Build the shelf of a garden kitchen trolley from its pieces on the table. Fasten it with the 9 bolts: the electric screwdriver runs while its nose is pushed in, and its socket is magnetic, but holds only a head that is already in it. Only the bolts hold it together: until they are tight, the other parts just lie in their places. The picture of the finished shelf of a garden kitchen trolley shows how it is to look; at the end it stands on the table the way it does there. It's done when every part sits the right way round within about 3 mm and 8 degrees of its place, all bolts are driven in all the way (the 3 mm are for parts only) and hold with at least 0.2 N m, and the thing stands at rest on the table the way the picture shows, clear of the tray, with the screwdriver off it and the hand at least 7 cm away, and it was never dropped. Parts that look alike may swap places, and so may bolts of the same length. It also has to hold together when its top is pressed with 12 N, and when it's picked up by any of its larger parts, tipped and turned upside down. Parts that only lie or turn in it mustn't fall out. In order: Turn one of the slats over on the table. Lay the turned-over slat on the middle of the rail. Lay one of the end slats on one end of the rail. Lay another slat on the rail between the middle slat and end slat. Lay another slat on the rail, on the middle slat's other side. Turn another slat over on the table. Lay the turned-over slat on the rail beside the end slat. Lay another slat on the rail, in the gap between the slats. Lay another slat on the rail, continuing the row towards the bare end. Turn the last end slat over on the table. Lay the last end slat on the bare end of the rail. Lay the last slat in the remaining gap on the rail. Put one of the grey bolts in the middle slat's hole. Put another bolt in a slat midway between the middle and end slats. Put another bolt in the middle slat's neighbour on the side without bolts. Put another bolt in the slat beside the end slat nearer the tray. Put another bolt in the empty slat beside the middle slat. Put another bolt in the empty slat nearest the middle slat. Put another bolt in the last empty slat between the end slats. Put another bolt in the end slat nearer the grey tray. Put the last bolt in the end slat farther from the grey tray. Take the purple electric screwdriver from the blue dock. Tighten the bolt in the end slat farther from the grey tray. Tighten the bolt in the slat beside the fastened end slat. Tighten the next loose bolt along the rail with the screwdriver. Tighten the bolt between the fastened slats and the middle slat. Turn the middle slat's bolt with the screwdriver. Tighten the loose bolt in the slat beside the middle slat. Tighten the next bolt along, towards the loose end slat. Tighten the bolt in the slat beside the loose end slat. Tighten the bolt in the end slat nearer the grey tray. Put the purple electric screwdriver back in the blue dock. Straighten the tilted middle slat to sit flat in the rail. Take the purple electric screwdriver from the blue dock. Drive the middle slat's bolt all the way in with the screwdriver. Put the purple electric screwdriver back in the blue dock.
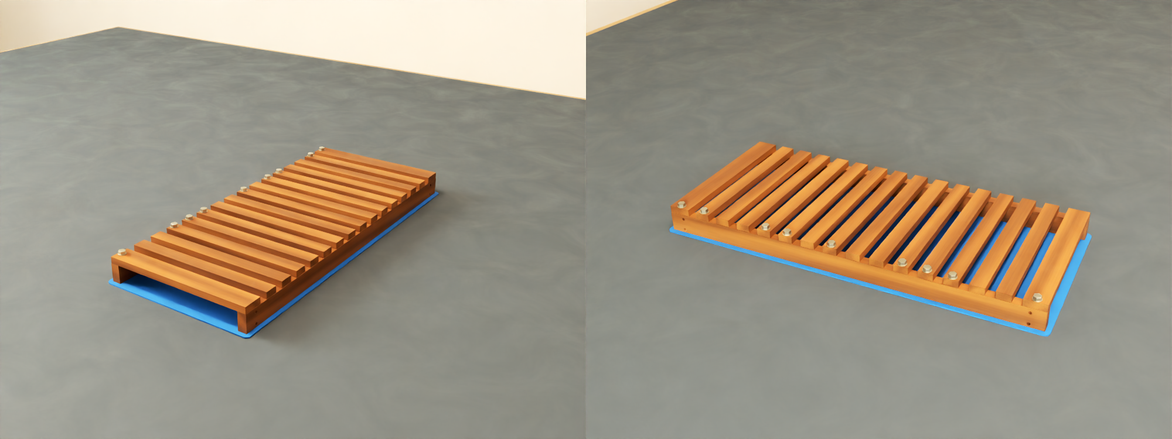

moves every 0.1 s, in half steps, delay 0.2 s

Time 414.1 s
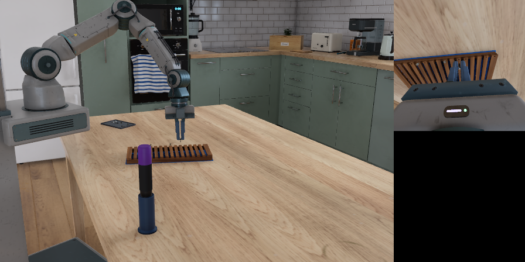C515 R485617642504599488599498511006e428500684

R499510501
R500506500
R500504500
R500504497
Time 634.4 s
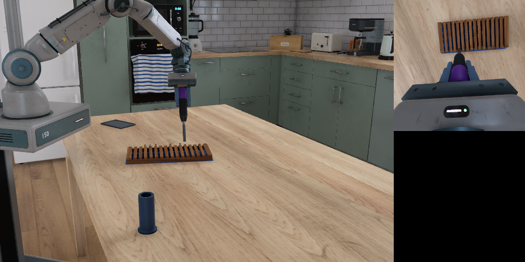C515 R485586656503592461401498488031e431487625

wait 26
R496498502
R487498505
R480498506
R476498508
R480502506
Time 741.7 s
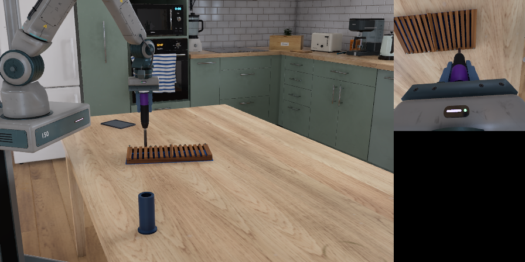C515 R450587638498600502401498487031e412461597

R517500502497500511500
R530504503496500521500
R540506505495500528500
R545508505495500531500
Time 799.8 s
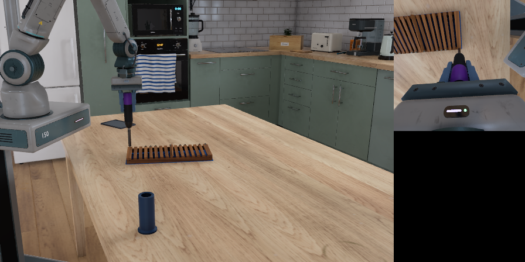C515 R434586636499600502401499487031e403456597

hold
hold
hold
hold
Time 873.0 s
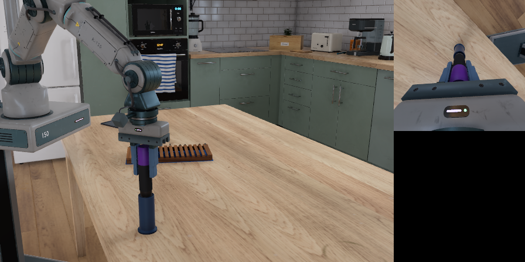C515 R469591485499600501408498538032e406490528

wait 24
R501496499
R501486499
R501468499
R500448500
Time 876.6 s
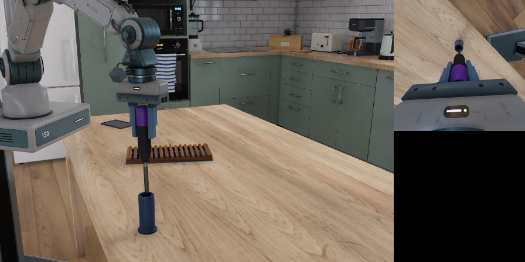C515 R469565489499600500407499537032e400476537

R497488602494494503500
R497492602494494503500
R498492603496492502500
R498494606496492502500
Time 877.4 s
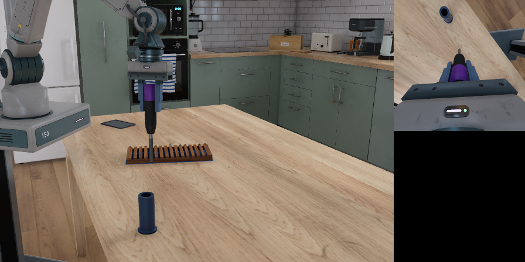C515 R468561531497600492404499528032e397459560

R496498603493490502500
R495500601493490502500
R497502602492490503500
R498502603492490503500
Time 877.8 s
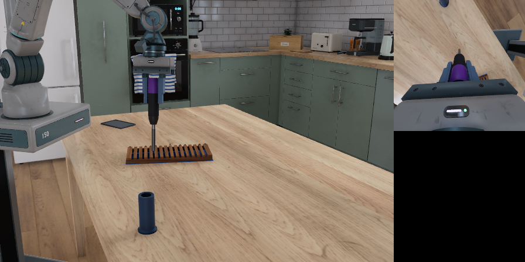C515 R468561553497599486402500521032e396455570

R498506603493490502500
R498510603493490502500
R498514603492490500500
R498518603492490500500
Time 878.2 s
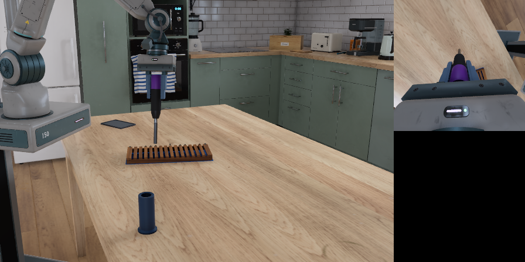C515 R468562575496598480401499514032e399455579

R497522605492490500500
R496522603492488500500
R498524603492488500500
R500526602492490500500
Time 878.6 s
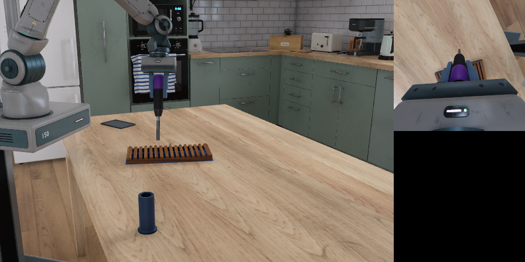C515 R467567597498596473400500507032e406457588

R500530602493490502500
R498530600492490500500
R498530600493490499500
R497530602493490499500
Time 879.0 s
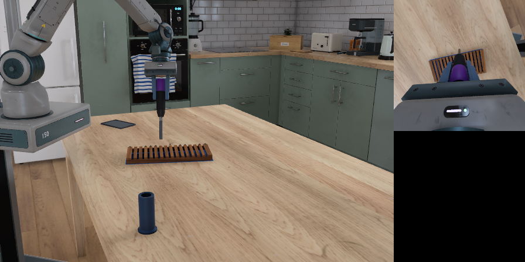C515 R467573619499595467400499499032e415463599

R497530599493492499500e540544560
R498530595493492499500
R499530579494492500500
R500530561496494499500
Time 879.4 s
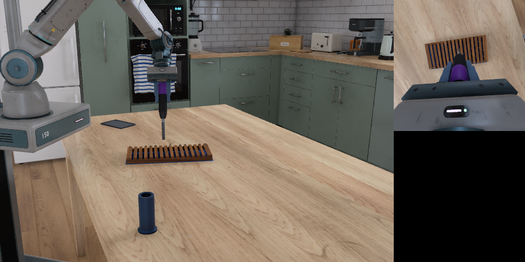C515 R467579640502592462400499493032e423472612

R500524538497496500500
R499516518
R499508507
hold
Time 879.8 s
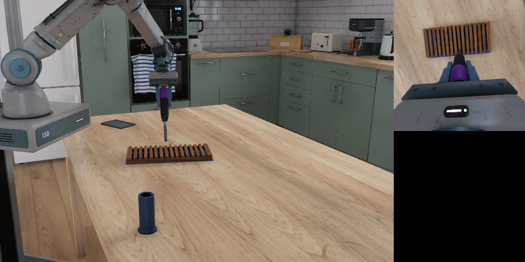C515 R467586652504591459401499489032e427478619

hold
R499498499499500499500
hold
hold
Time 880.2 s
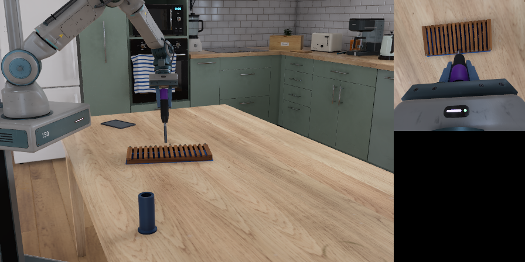C515 R467586652504591459401499489032e427478619

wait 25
R506498506
R512498514
R515500519
R515500519
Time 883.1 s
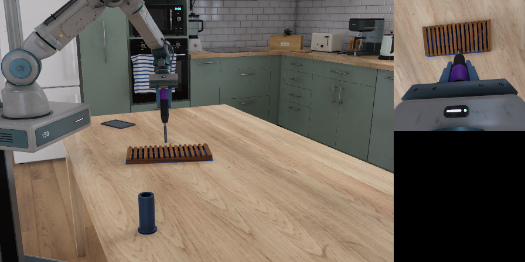C515 R468586653504591459401499489032e427479620

R512502511
R506504503
R501504499
hold
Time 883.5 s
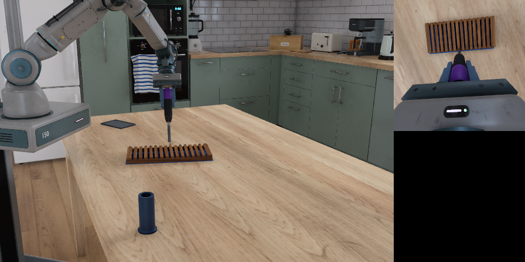C515 R471587656504591459401499489032e429482622

hold
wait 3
R499500499
R497502497
R498502496
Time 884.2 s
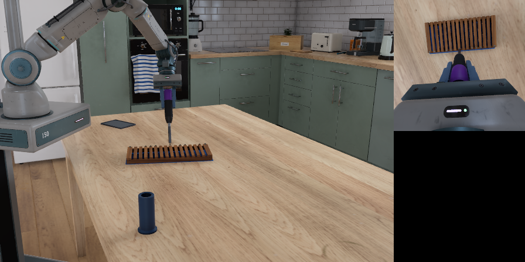C515 R471588656504591459401499489032e429482622

R500500494
hold
R500500494
R501500493
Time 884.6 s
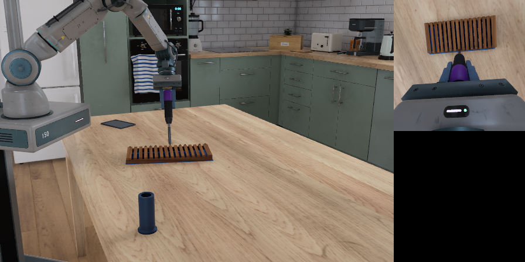C515 R471588655504591459401500488032e429482622

R501500493
hold
hold
hold
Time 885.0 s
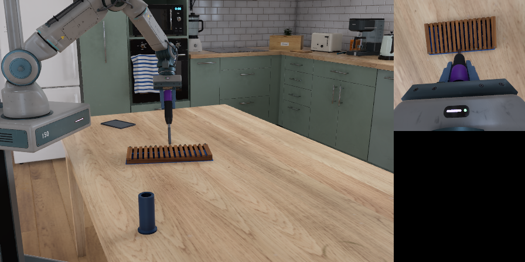C515 R471588654504591459401499489032e429482621

hold
hold
hold
hold
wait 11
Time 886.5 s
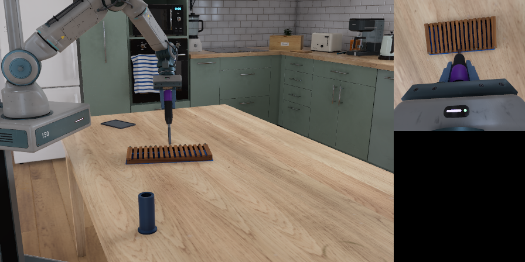C515 R471588654504591459401499489032e429482621

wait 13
R501498496500500500500
R502494480514500502500
R506488464530500503500
R506488453537500505500
R507492452537500505500
R507496455534500505500
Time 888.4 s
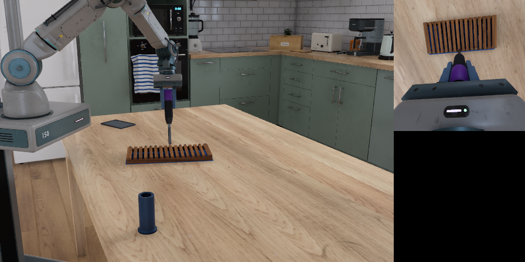C515 R472586650502596473401499488032e428476608

R507496460533500503500
R505498474520500502500
hold
R500500503
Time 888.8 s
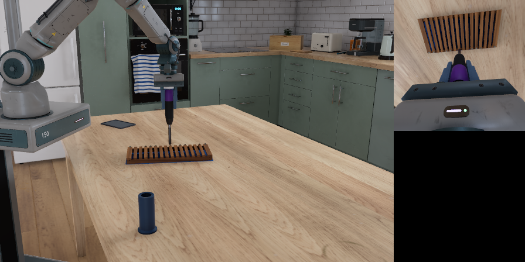C515 R473585640499600498401499489032e426472592

hold
hold
hold
hold
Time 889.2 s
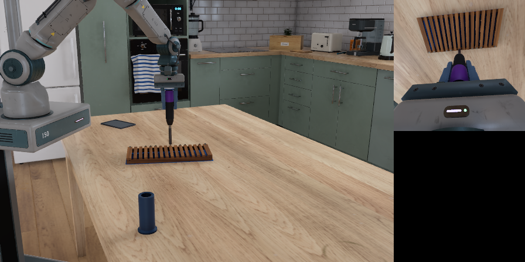C515 R473585641499600498401499488032e426472592

hold
hold
hold
hold
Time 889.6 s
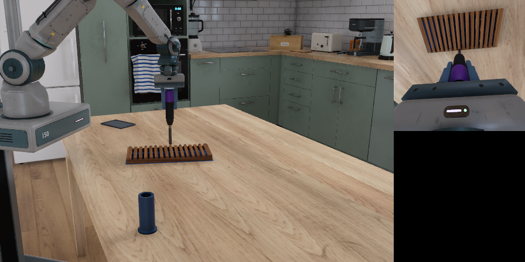C515 R473585641499600498401499488032e426472592

hold
hold
hold
hold
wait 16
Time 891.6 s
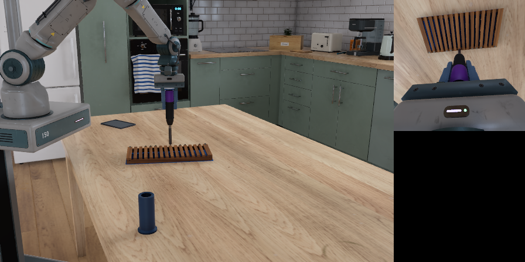C515 R473585641499600499401499488032e426472592

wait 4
R500498500
hold
R500500500
hold
hold
hold
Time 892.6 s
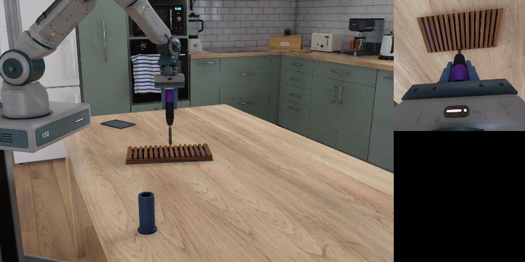C515 R473585641499600499401499488032e426473592

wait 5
R499502499
R499504499
R499506499
R500508500
R500510500
R500510500
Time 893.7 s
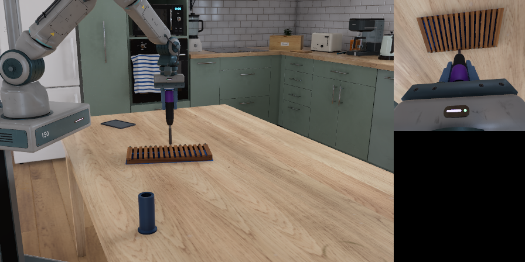C515 R473586641499600499401499488032e426473592

hold
hold
R501508499
R500508497
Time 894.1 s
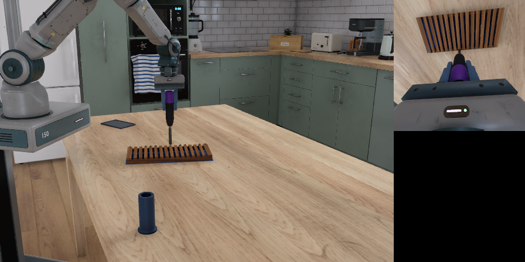C515 R473586641499600498401499488032e427473593

hold
R496506499
hold
R500508500
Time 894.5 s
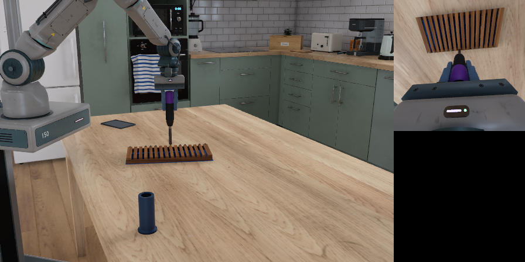C515 R473586641499600499401499488032e426473592

hold
hold
hold
R499508499
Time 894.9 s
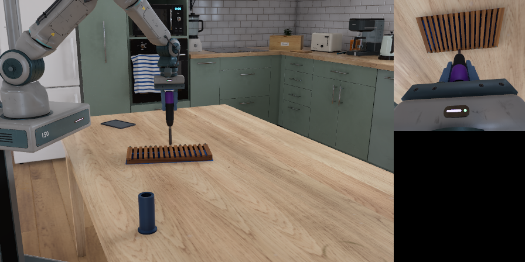C515 R473587641499600499401499488032e427473593

hold
hold
R500508500
hold
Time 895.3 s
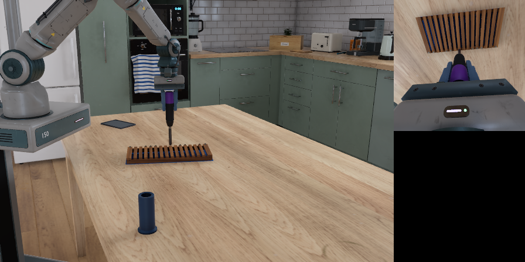C515 R473587641499600499401499488032e427473593

hold
hold
hold
R500508500
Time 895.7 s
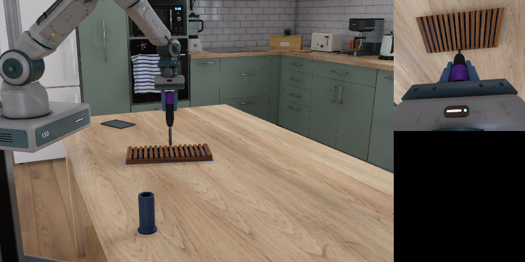C515 R473587641499600498401499488032e427473593

hold
hold
R500508500
hold
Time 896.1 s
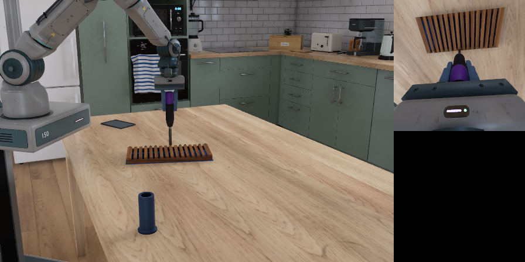C515 R473587641499600498401499488032e427473593

hold
R500510500
hold
R499508499
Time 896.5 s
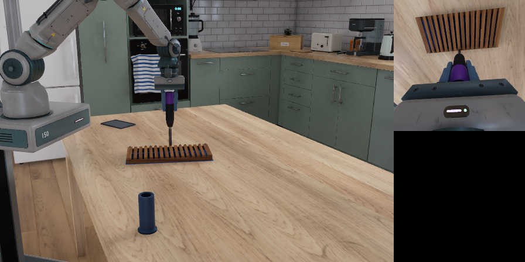C515 R473587641499600498401499488032e427474593

hold
hold
hold
R499508499
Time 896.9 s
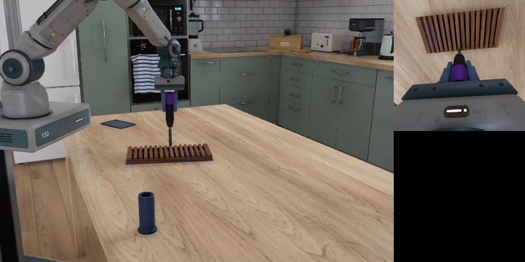C515 R473587641499600498401499488032e427474593

hold
R499510499
hold
R500508500
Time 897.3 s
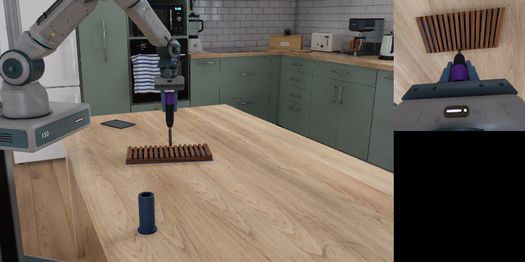C515 R473588641499600499401499488032e427474593

hold
hold
hold
hold
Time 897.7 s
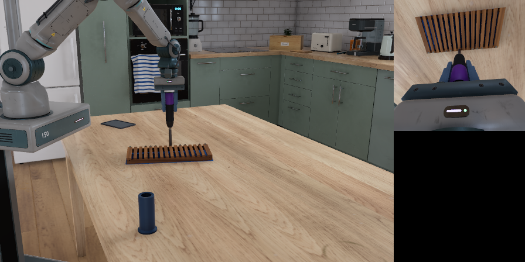C515 R473588641499600498401499488032e427474593

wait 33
R499500499
R503494500499500501500
R511496500497500509500
R523502502498500517500
R534504502496500527500
